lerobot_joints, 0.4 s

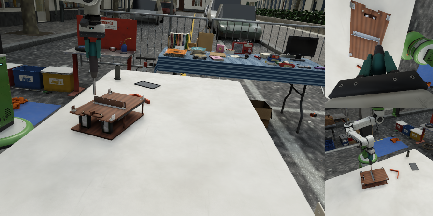R joints 96 82 -95 108 -98 87 90, 645 -268 1051, 0 1 -100, -98 -21 0, 32. Torso joints 547. Base. Camera 1051 -1332 1266, -9 93 -36, 99 13 7
{"j1.pos": 95.8, "j2.pos": 82.2, "j3.pos": -95.0, "j4.pos": 108.0, "j5.pos": -98.5, "j6.pos": 87.5, "j7.pos": 90.4, "grip.pos": 34, "t1.pos": 546.8, "forward.pos": 0.0, "left.pos": 0.0, "turn_left.pos": 0.0}

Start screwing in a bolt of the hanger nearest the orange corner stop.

{"j1.pos": 92.9, "j2.pos": 81.5, "j3.pos": -95.0, "j4.pos": 112.4, "j5.pos": -99.3, "j6.pos": 88.4, "j7.pos": 89.3, "grip.pos": 0, "t1.pos": 548.2, "forward.pos": 0.0, "left.pos": 0.0, "turn_left.pos": 0.0}
